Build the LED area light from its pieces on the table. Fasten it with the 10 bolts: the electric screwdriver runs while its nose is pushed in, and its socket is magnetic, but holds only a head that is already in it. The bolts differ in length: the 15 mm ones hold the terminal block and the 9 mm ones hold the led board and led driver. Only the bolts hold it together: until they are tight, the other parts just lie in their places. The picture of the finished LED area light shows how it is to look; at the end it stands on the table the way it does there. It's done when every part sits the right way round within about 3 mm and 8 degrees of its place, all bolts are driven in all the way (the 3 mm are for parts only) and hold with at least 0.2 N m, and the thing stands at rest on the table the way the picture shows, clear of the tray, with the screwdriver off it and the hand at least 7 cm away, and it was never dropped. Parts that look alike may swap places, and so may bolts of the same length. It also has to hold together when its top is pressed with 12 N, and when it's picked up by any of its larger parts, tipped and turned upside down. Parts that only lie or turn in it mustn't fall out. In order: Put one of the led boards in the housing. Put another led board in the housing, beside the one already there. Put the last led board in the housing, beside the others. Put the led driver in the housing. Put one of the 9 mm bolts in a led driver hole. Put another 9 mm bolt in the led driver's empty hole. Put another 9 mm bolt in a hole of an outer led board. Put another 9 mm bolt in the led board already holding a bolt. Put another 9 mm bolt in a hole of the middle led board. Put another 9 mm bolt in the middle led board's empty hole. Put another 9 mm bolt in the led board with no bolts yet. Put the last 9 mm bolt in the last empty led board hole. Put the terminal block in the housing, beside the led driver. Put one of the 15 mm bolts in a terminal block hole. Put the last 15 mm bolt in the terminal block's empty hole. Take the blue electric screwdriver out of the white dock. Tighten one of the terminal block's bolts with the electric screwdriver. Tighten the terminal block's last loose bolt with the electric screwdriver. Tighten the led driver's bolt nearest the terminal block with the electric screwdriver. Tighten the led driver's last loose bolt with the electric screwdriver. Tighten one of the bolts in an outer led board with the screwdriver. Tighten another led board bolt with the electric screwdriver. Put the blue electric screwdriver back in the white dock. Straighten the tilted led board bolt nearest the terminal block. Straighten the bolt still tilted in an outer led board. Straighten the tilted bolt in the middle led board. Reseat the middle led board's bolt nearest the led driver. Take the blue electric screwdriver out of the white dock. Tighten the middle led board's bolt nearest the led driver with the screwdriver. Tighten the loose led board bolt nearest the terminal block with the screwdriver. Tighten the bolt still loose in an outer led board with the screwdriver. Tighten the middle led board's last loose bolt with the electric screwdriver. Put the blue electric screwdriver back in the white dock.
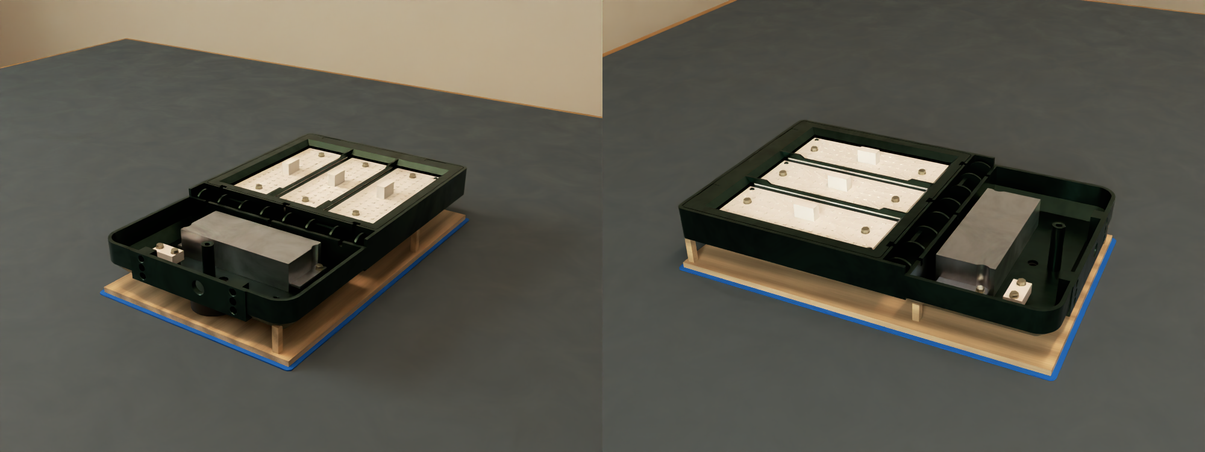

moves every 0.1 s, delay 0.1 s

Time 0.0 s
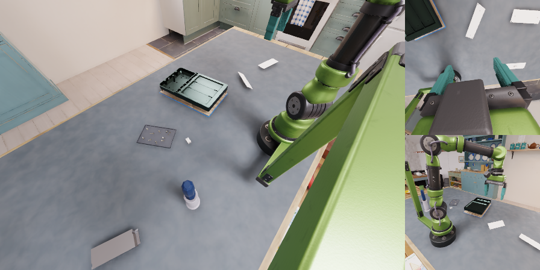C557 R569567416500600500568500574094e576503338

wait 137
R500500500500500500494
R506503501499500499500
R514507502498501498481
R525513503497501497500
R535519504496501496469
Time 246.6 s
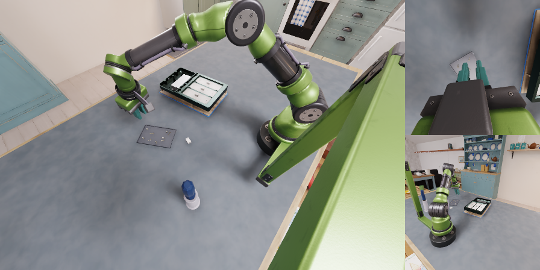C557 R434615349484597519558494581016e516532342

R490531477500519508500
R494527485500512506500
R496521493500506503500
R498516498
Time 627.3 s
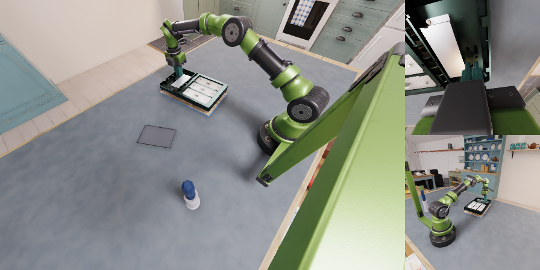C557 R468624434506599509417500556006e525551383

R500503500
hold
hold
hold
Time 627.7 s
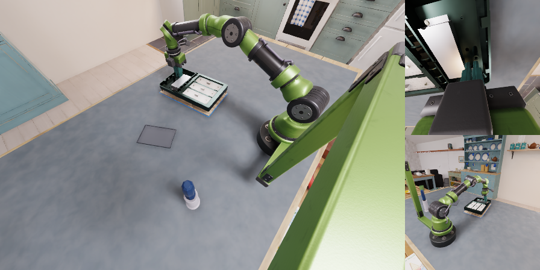C557 R467625434506599509417500556006e525551384

hold
hold
hold
R501502500
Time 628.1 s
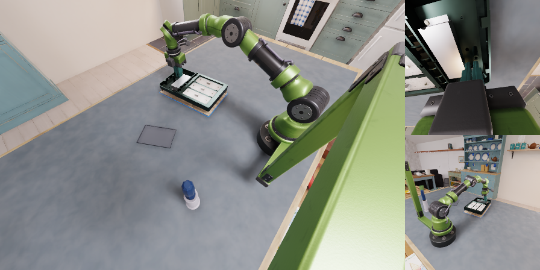C557 R467625434506599509417500556006e525551384

R502501501
R501501501
R498501501
R499501500
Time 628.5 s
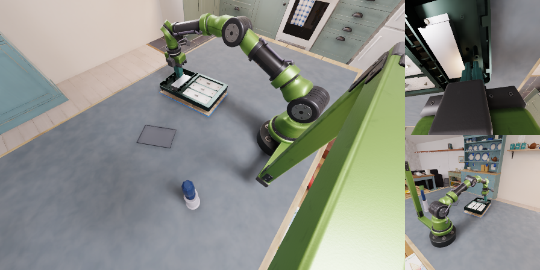C557 R468625435506599509417500556006e525551384

R501501499
hold
R501501500
hold
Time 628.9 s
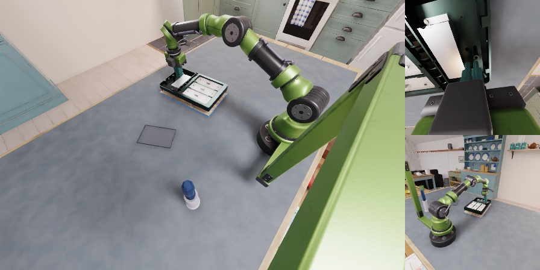C557 R467625435506599510417499556006e525551384

R500501499
hold
R501501499
hold
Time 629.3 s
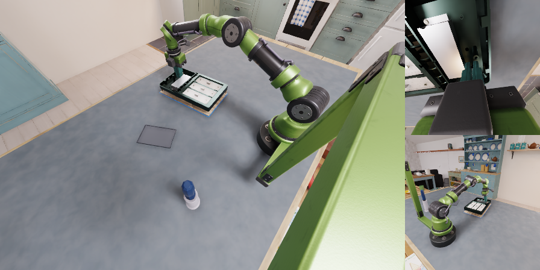C557 R467625435506599509417500556006e525551384

R501501500
hold
R500500500499500500515
R500500499500500500504
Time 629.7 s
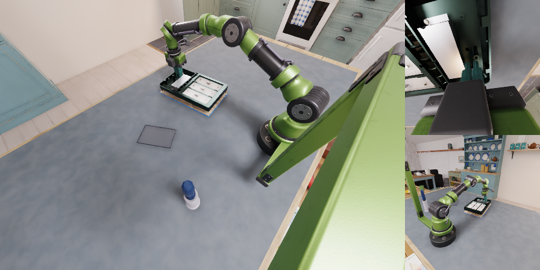C557 R468625435506599509417500556006e525551384

hold
hold
hold
hold
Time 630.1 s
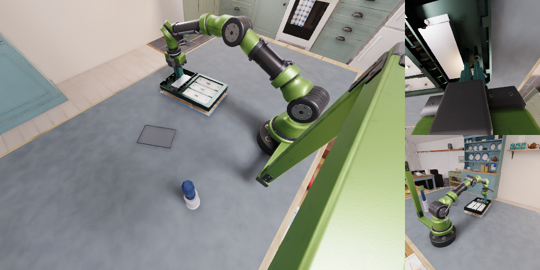C557 R468625434506599509417500556010e525551384

R500499501
hold
hold
hold
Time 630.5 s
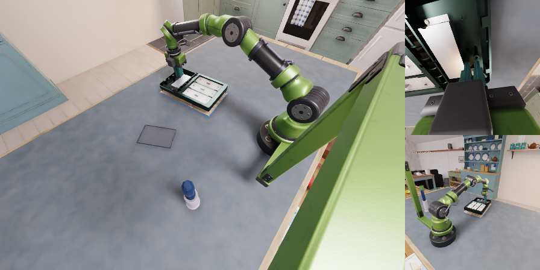C557 R468625434506599509417500556010e525551384

hold
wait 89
R500499500
R501494499
R501488499
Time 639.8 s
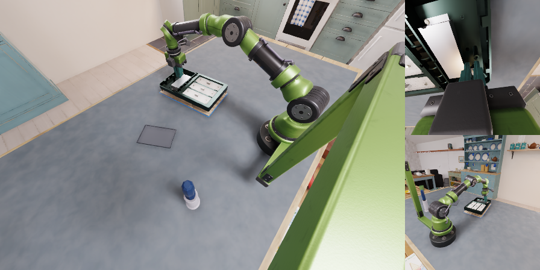C557 R468625434506599509417500556010e525551384

R500485500
R500484501
R501479500
R501476496499498499508
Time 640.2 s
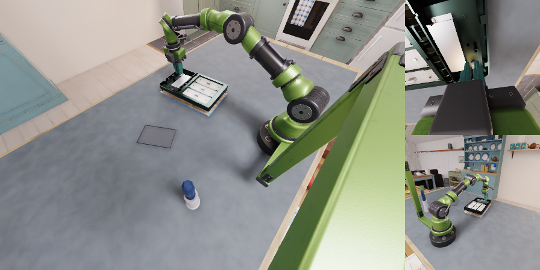C557 R468618434506599509417500556010e526549383

R501478482498494498500
R502482467496491497518
R502481457495489496500
R503480453495488496517
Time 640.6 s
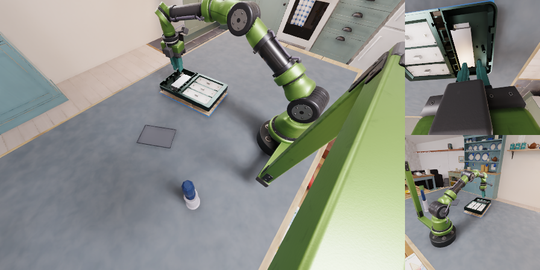C557 R468609425508599506412504548028e527542379

R504480451494487496500
R506481450494487496507
R506482448493487497500
R505482446493487497506
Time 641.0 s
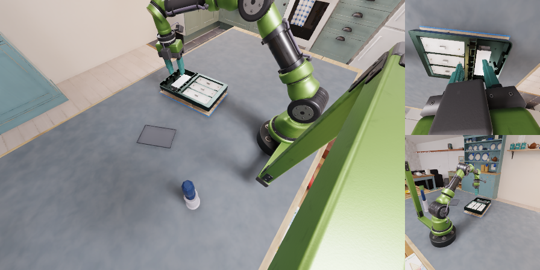C557 R470600404513599500405512529045e531530371

R504482446493487497500
R503482446493487497504
R503482449493487497500
R503482451493487497500
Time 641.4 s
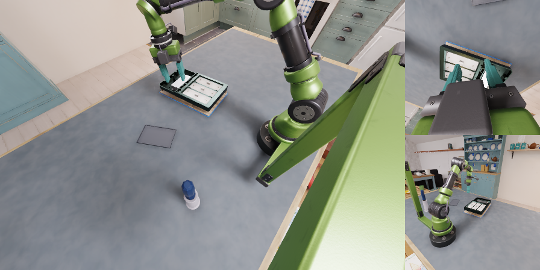C557 R471592380517598493402518509055e534522363

R505482452493487498500
R506483451493487498500
R505482450493487498500
R504481450492487498500
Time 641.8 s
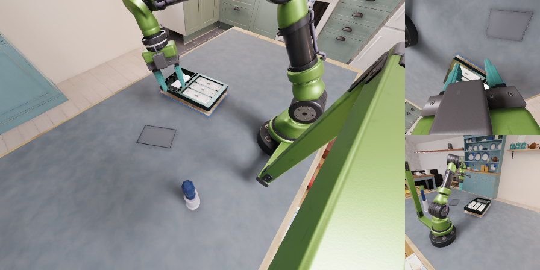C557 R473585359522597488403521488055e536518356

R504483450492487499500
R505484450492487499500
R505486450491487499500
R505486451491488500500
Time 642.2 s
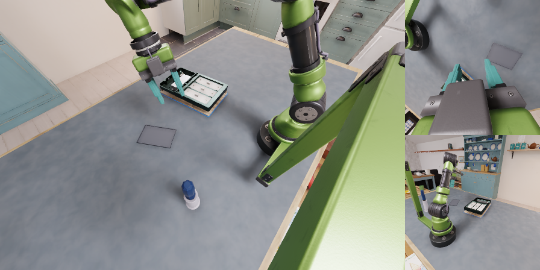C557 R475577338527595481408519467055e537516351

R506486451491488500500
R507486450491487500500
R506486449491487500500
R505486448491488500500
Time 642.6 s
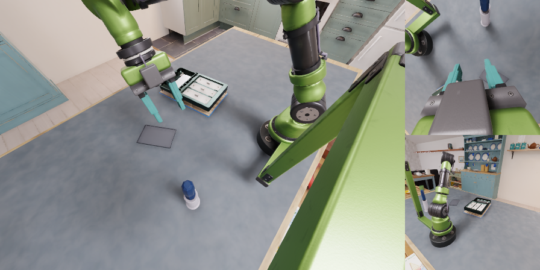C557 R477571316531592475416514448055e536516347

R504487447491488500500
R503489448491488501500
R504496451491489501500
R506505456492491501500
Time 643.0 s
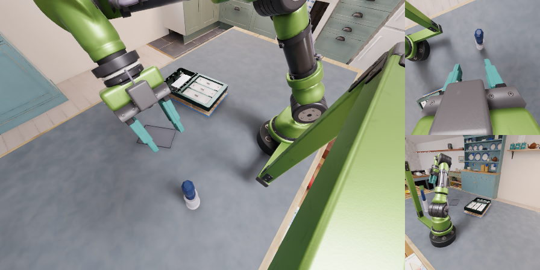C557 R478566294535588469427505432055e531518341

R509518467495495501500
R511526479498498501500
R510523488499499500500
R506515493
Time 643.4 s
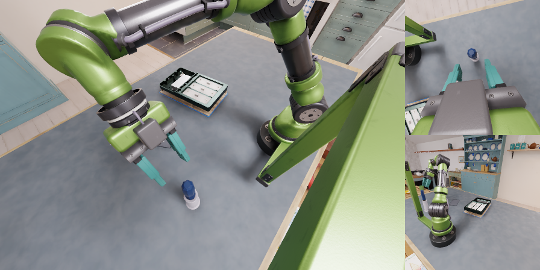C557 R482574281537587466432500426055e529519338

R503507497
R501502500
hold
hold
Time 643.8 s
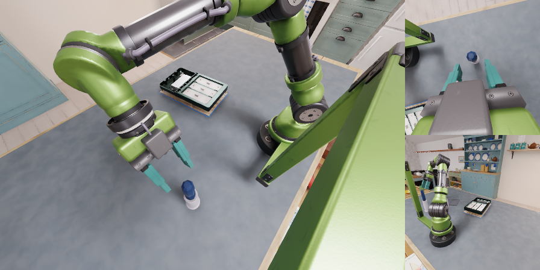C557 R484577280537586466432500426055e529519338

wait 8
R501503499
R503510497
R505516494
R507519493
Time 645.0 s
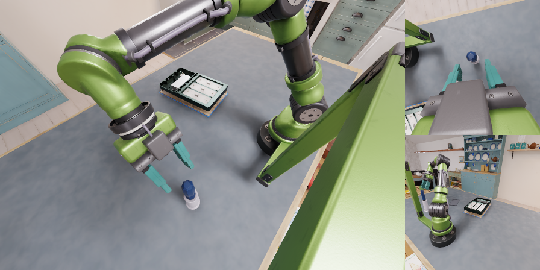C557 R484579279537586466432500426055e529519338

R508519493
R508518494
R508517493
R508517493
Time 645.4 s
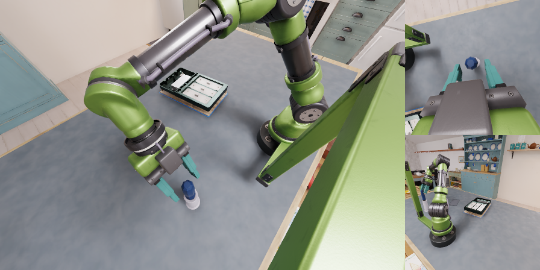C557 R488588276537586466432500426055e529520338

R507516493
R506514494
R505510495
hold
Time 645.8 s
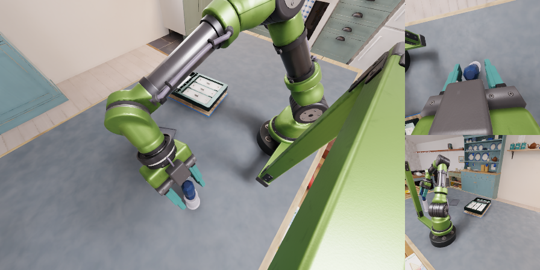C557 R490594273537586466432500426055e528520337

hold
R500500500500500500460
R500500500500500500460
R500500500500500500460
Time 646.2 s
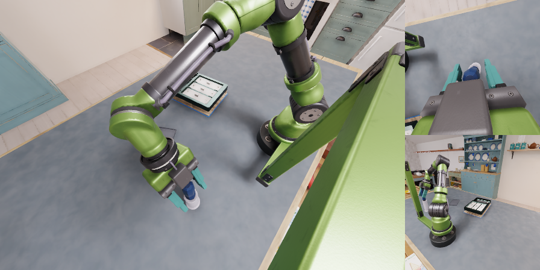C557 R491595273537586466432500426055e528520337

R500500500500500500460
R500500500500500500464
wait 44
R499497501
R499489501
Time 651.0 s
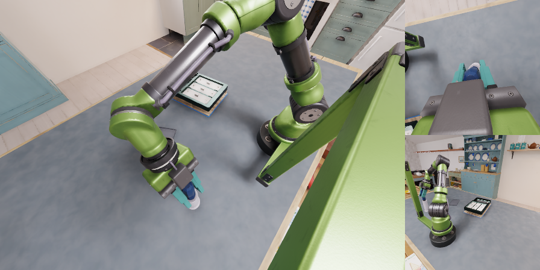C557 R491595273537586466432500426034e528520337

R500480501
R501475500
R500470500
R500463500
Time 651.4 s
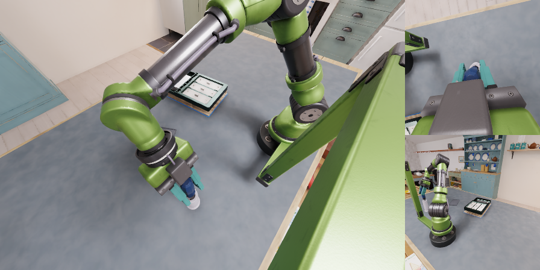C557 R491586273537587466432500426034e531518337

R499457500
R499452499
R498458504501503500500
R496472516505510501500
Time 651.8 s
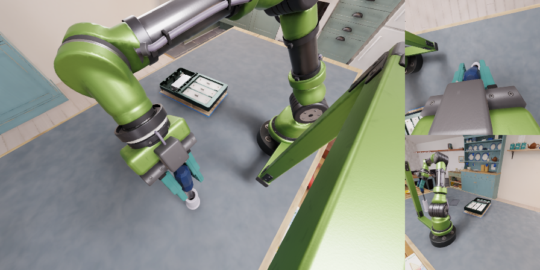C557 R490570273537587466432500426034e533516336

R494487528507515501500
R492496534508518501500
R490501538509520501500
R490502540509521502500
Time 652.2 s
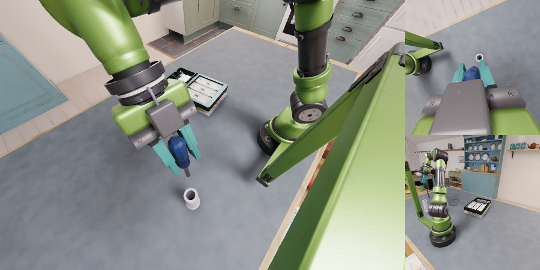C557 R488563283529590467419505441034e540512338

R489503541508521502500
R488503541507521502500
R488504542506520502500
R488504544505521503500
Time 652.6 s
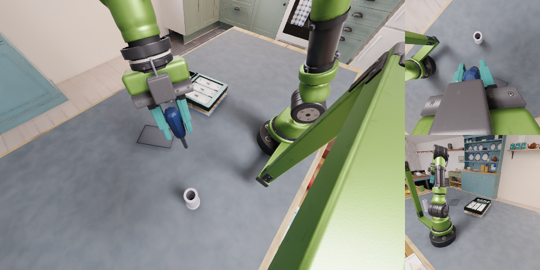C557 R484564301517594471405508470034e548508340

R487505546505521503500
R487505547505521503500
R487506548504521502500
R488506548503521503500
